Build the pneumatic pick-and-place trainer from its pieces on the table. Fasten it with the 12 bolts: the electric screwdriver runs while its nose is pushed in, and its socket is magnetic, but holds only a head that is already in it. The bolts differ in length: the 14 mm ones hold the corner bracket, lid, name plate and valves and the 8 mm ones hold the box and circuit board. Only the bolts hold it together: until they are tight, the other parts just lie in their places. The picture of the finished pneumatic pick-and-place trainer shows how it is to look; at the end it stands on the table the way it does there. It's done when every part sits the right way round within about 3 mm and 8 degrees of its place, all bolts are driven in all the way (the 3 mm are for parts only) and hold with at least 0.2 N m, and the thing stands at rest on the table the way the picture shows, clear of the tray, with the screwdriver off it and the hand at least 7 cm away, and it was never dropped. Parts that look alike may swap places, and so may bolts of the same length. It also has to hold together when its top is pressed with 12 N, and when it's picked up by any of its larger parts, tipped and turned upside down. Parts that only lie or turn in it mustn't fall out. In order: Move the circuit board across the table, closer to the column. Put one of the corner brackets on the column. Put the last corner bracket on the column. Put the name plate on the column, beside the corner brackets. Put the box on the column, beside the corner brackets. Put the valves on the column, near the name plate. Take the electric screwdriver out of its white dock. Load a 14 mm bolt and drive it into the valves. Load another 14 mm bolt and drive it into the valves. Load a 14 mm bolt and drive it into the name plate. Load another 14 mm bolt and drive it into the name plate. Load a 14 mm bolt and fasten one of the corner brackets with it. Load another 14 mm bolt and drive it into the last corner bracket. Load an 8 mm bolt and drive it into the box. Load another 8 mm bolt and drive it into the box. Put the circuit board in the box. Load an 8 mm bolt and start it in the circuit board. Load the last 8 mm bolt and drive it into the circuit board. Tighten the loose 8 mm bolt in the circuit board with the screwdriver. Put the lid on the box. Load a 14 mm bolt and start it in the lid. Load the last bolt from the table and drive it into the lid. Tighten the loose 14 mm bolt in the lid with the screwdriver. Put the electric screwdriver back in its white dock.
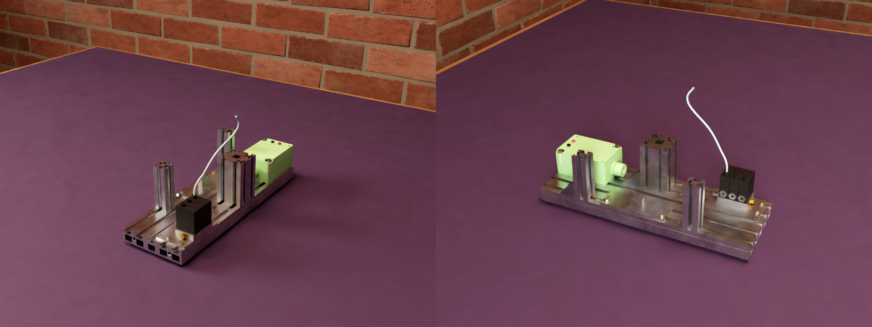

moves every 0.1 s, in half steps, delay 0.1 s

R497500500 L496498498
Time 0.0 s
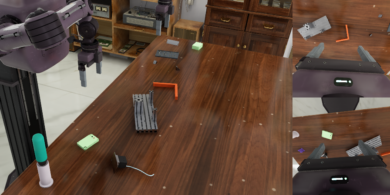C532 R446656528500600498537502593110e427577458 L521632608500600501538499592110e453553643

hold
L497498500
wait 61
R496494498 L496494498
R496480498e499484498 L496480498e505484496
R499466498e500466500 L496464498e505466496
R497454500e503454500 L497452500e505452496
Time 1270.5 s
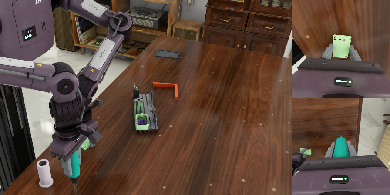C532 R448666414500600501463501407036e382569395 L443715499507600505573499431050e473605547

hold
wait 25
L500490503
L500478503
L504462505500506500500
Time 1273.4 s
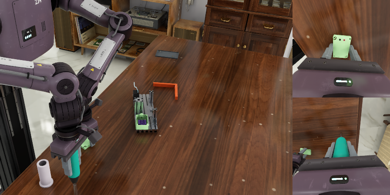C532 R448666414500600501463501407036e382569395 L443714499507600505573499431050e473605548

L509448508501514502500e515460508
L524446516501530504500
L542456525501550504500
L553468528501564504500
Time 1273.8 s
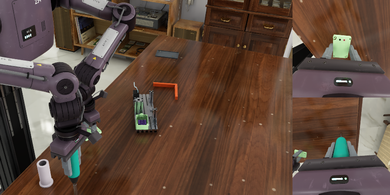C532 R448666414500600501463501407036e382568395 L448703501506600505559500420050e477597551

L559474529501570504500
L557478530502570506500e512448532
L556478528502570506500
L557478530501570504500
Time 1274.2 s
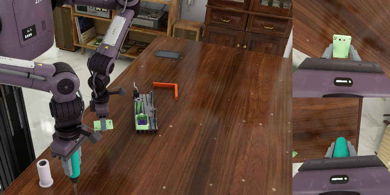C532 R449666414500600501463501407036e382568395 L461698507504600503510503401050e480586559

L557480533500570503500e506476547
L557478533498570504500e504492557
L559476531500570506500e502492551
L559476531501572504500e499490545
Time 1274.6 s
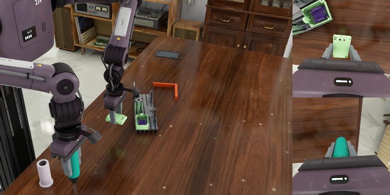C532 R448666414501600501463501407036e382569395 L474693514502600501458502409050e482579570

L556478531500572503500
L557478533500570503500e497492539
L560476533500570503500e497496537
L556486534500570503500
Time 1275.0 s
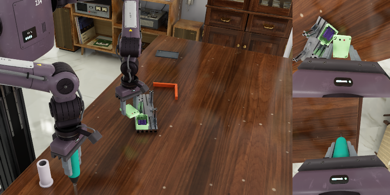C532 R449666414501600501463501407036e382569395 L487688520500600501417501444050e481576579

L553490531498566501500
L542500525498556501500
L530516516498542501500e501514502
L518534508500524500500
